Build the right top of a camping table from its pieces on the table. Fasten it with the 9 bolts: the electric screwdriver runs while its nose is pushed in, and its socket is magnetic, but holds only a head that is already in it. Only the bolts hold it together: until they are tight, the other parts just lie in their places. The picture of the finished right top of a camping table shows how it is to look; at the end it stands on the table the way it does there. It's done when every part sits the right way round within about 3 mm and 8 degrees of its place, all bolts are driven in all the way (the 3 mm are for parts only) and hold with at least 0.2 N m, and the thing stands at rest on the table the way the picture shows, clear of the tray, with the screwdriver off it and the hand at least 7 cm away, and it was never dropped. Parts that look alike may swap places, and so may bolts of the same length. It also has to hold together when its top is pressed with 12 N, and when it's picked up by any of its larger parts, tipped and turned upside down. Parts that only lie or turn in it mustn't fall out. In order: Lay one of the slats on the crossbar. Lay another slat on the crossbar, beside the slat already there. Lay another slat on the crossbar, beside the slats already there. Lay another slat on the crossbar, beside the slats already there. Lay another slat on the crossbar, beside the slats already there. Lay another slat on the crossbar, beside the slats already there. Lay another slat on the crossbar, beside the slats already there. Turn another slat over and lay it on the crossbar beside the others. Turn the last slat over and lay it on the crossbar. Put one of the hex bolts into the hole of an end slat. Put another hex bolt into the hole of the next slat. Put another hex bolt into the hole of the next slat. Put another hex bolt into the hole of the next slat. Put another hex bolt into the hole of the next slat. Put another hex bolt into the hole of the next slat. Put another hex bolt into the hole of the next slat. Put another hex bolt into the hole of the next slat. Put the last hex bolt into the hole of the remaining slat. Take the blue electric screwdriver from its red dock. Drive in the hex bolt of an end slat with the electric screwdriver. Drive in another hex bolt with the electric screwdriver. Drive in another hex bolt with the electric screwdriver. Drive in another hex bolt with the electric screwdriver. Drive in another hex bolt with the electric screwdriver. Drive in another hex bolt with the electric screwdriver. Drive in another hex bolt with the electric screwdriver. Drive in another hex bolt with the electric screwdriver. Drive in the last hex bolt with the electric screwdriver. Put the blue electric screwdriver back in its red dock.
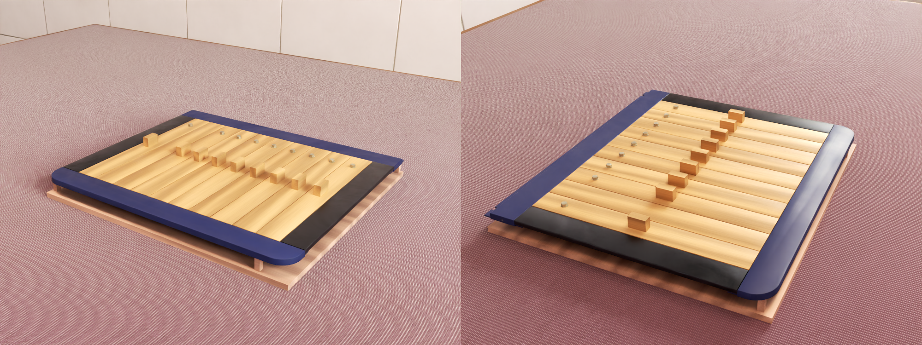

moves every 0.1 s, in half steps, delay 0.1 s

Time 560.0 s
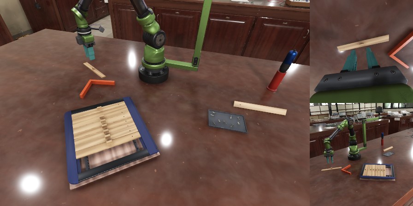C542 R412609467500600501566501425031e468505435

R502512501
hold
hold
hold
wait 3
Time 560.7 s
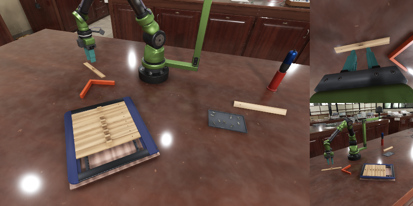C542 R412612467501600499568499427031e464507436

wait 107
R500502500
R498514499
R498532499
R499546502500498500500
R500550500
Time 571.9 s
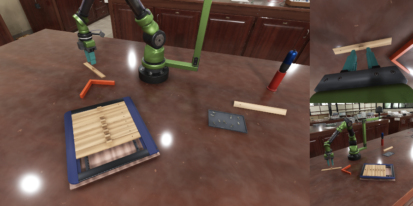C542 R412616467501600499569499427031e462508435

R500546500
R502536501
R502522501
hold
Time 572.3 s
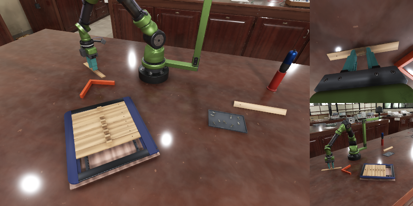C542 R412625467501600499569499428031e456512435

hold
R500500500500500500469
hold
hold
hold
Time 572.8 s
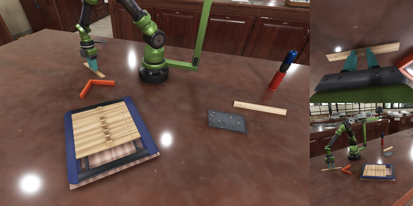C542 R412625467501600499569499428029e455512435

hold
hold
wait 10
R500496500
R498480499
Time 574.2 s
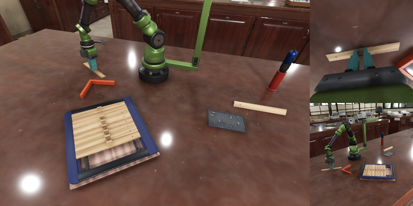C542 R412625467501600499569499428017e455512435

R498458499
R504432489500504500500
R512418473500510500500e570462489
R524426445500522500500
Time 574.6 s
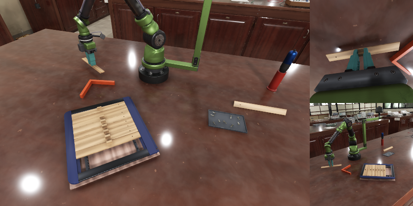C542 R413615466500600499568499426017e461508435

R533446421500532500500
R536466407500536500500
R538478401499538497500
R538488397499540497500e556494474
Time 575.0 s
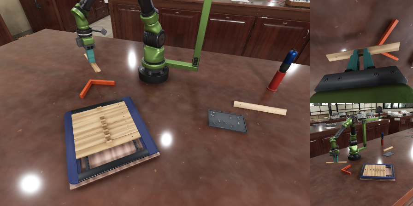C542 R420604449500600500549500413017e479502432

R537496394498542499500
R536500396500542500500
R537498399500542500500
R538500397498542499500e550516452
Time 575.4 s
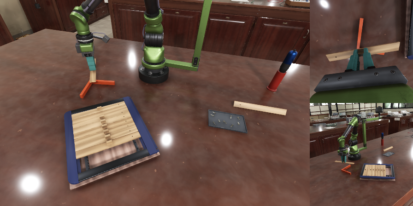C542 R427603427500600500521500402017e490501426

R537502394498540499500
R539504395500540500500
R540502397500540500500
R540500397497540501500
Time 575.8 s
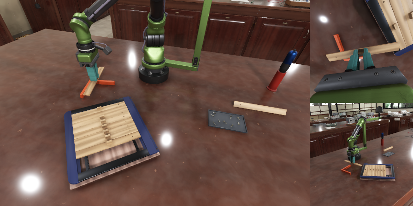C542 R436603405500600501491501400017e501506415

R540500397497540501500
R540500397498542499500e550546452
R540500397498542499500
R540500397500540500500
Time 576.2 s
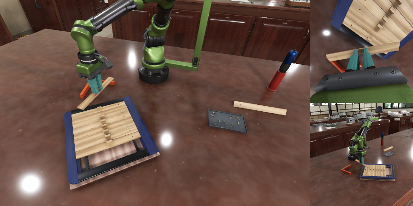C542 R444603384500600500462500408017e512514405

R540500397500540500500
R540498397500540500500
R542498398498540499500
R542500398498540499500
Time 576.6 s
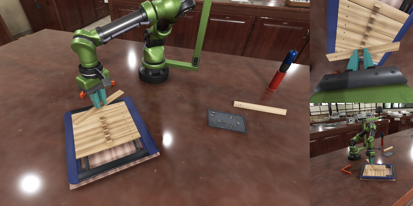C542 R452603362500600501436501423017e519525397

R542504398497542501500
R539510399499542502500
R534518402500540500500e495568462
R527538414498534499500
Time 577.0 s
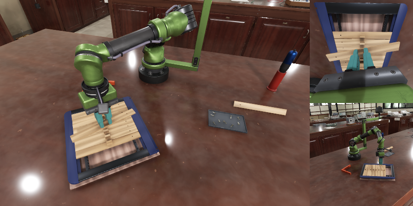C542 R461604340499600501416500445017e522537390

R522554434498526499500
R514556461497516501500
R504546484
R500526496
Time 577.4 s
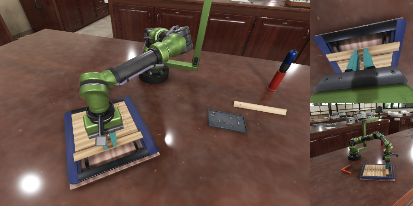C542 R465615328499600501408500460017e520550383

R498508499
hold
hold
hold
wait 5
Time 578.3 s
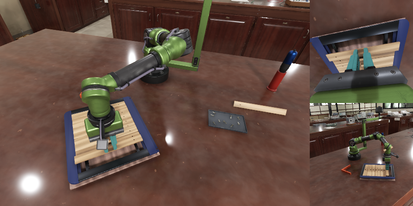C542 R465617328499600500408499460017e520551383

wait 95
R502504501501500498500
R504508501
R504510500501500496500
R503510499
R500508500501500498500
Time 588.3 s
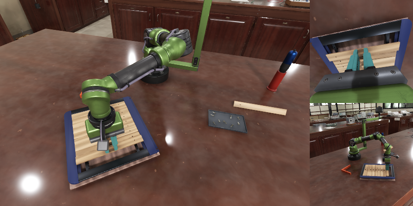C542 R466618328501600501408501460017e520552383

hold
hold
R498500499
hold
R498502499
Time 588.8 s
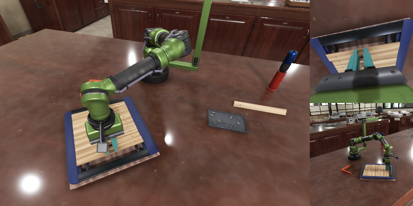C542 R466619328501600501408502460017e519552382

R498504499499500502500
R500506500499500504500
R500506500499500504500
R499504502
R499502502
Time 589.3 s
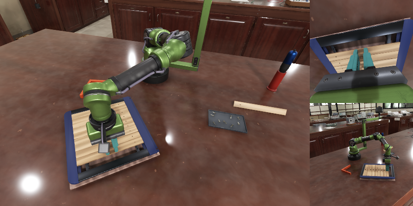C542 R466620328500600501408500460017e520553383

hold
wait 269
R500502500500500500515
R500502500500500500510
hold
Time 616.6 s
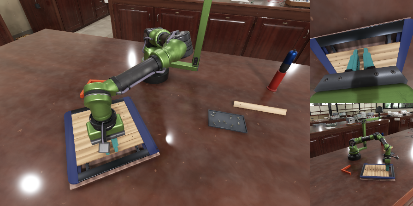C542 R466620328499600500408500460017e521553383

hold
R500494500
R500476500
R506452502500496500500
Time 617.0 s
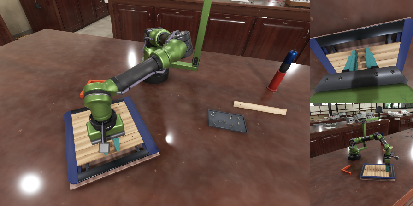C542 R466620328499600501408500460027e521553383

R519430507500486500500
R535420515501474496500e518446526
R552422526503460492500
R567428533505450493500
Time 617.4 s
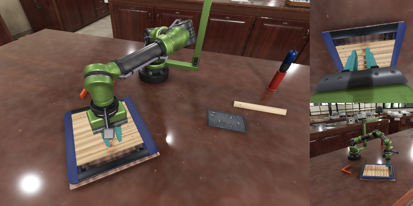C542 R470607330500600500413501451027e523544386

R575434538507442494500
R578438542509438493503
R580444544511436493500
R583446546510436495500
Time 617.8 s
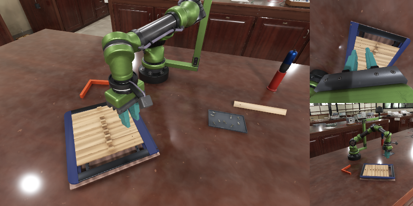C542 R485592338504600505439507421027e529530397

R588450545512434496500
R590452546512434496495e500442564
R586450544511434498500e478438565
R583450546513434500500e467442560
